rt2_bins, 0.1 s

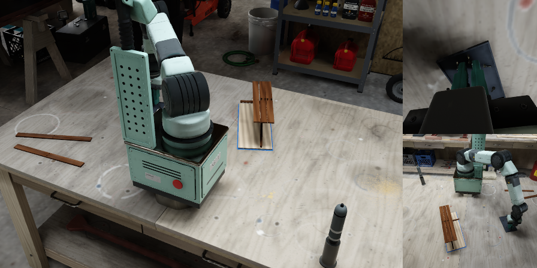R 422 364 30, -2 0 -100, 7 -100 0, 10. Camera -927 -554 1003, 72 37 -58, 45 -89 -1

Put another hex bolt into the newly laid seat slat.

0 127 128 126 128 128 128 228
